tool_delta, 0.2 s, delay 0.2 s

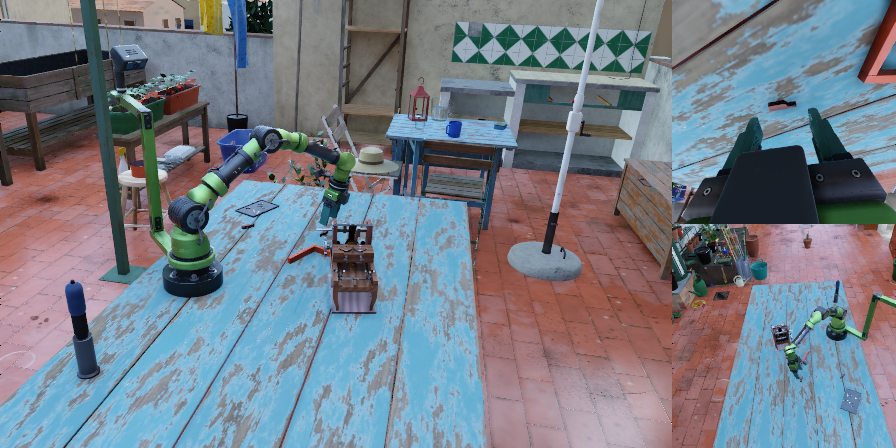R 3 741 1742, -22 97 11, -44 0 -90, 62. Camera 811, 2 40 92, 100 -4 0

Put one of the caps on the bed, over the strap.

R498497511500500500500
